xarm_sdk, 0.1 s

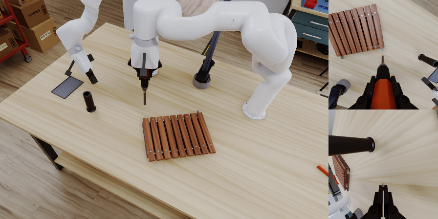R 337 -511 74, 18 60 -78, -32 -71 -62, 2. L 384 -174 301, 0 -1 -100, 42 -91 1, 30. Camera 958 134 887, -59 -21 -78, -42 90 8
right.set_servo_cartesian([336.9, -510.6, 73.8, -141.4, 3.7, -21.3])
right.set_gripper_position(18)
left.set_servo_cartesian([383.6, -173.8, 301.2, 179.7, 0.3, 25.0])
left.set_gripper_position(291)

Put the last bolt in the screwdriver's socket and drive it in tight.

right.set_servo_cartesian([319.9, -461.3, 75.6, -134.2, -10.8, -5.2])
right.set_gripper_position(2)
left.set_servo_cartesian([345.7, -201.5, 311.2, 179.7, 0.2, 24.3])
left.set_gripper_position(0)
